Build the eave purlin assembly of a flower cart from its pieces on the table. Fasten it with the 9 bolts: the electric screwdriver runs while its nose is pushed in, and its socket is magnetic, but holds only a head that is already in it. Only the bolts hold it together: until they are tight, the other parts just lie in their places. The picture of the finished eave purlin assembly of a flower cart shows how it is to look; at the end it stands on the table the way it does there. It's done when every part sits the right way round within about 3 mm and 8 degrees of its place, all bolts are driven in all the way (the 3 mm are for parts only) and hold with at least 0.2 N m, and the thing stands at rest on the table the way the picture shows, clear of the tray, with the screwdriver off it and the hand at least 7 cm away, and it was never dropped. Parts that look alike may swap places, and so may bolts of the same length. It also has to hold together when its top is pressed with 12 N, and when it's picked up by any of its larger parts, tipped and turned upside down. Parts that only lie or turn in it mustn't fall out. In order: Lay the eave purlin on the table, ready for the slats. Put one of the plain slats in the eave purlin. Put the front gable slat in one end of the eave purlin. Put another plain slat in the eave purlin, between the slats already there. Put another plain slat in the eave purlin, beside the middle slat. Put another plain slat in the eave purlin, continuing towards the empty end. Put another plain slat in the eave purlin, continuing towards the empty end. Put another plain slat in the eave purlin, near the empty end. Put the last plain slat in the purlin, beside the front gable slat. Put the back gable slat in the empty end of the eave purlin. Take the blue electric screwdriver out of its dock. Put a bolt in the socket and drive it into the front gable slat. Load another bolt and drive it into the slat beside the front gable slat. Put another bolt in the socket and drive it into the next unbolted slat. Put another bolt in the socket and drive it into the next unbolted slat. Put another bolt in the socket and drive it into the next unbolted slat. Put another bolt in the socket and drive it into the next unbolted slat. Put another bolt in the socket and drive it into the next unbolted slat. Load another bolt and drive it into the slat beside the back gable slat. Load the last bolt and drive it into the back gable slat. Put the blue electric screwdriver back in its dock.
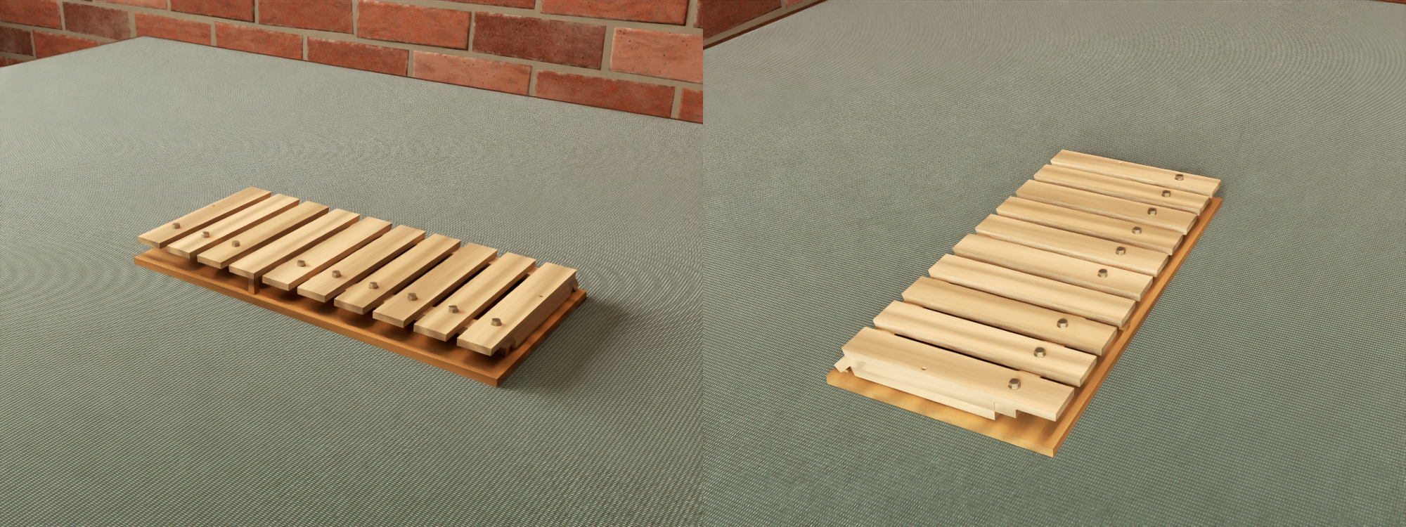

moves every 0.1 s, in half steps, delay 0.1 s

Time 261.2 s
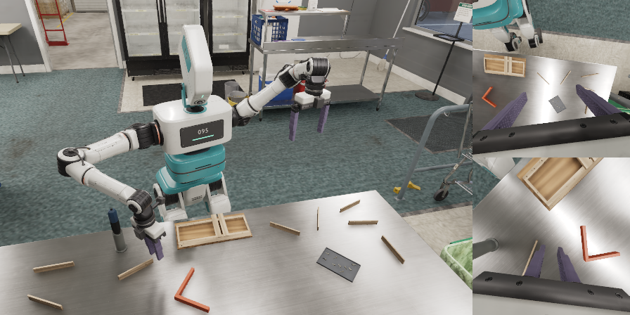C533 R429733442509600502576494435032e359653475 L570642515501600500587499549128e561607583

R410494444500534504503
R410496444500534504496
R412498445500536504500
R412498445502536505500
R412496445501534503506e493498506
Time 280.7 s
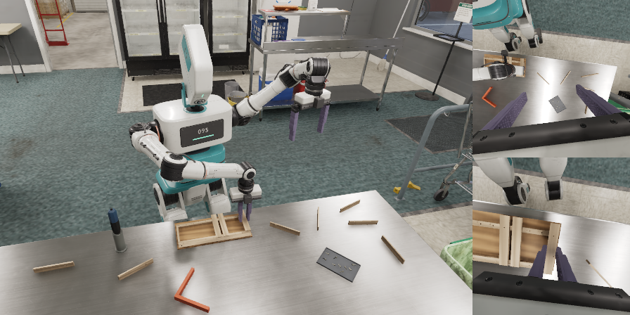C533 R514746504500600500597500524023e448657476 L570642515501600500587499549128e561606583

hold
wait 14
R500502500
R501508503
R501510503
R499510502
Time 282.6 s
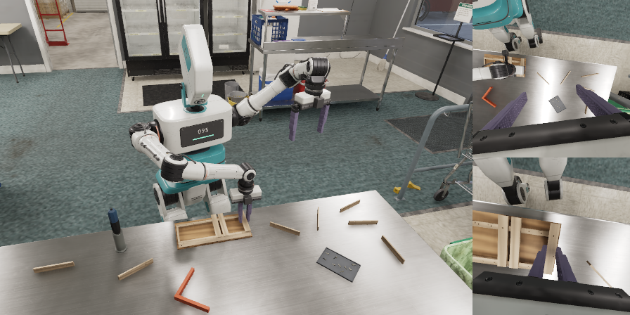C533 R514748505500600500597500524023e448657476 L570642515501600500587499549128e561606583

R500508500
hold
hold
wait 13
R500500500500500500514
R500500500500500500509
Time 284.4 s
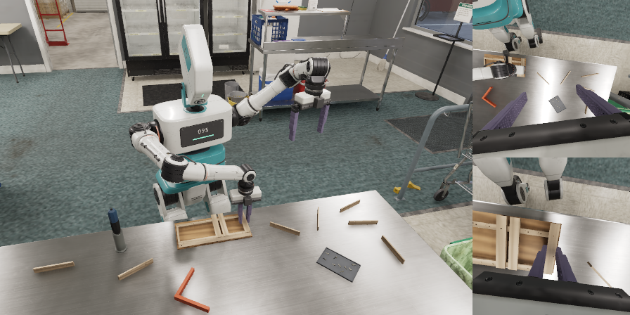C533 R514749505500600500597500524023e448658476 L570642515501600500587499549128e561606583

hold
hold
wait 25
L501500498498500499500
L502498494496500498500
L501496492493502495500
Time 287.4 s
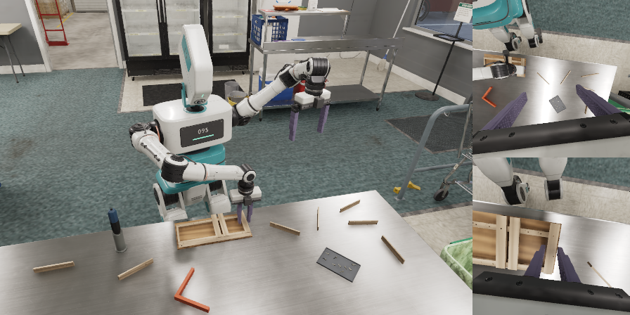C533 R514749505500600500597500524032e448658476 L570642515501600500587499549128e562606583

L501496487490502494500
L502494484486502492500
L505490478485504490500
L503486476481506488500e492494520
L502482473478508485500
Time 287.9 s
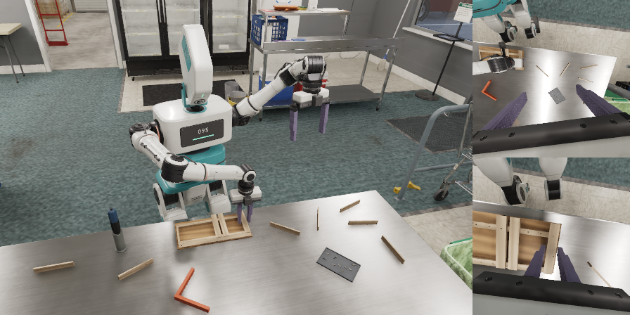C533 R514749505500600500597500524032e448658476 L571641511508599489588498547128e562606586

L504478474474508483500
L507472473472512480500e496490542
L512466477471516475500
L513460484473518472500e494494556
L519458495474520468500e492496562
